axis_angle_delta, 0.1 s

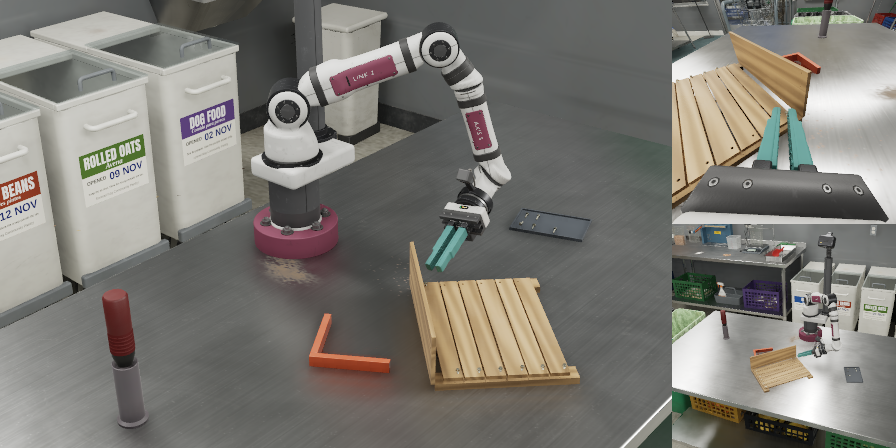R 333 27 51, 14 -92 -38, -99 -10 -13, 10. Camera 1293 -1259 952, -61 65 -45, 74 67 -3

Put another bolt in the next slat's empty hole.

position: 0.5 1.2 0.1; rotation: 0.37 -0.81 -0.46 10.0
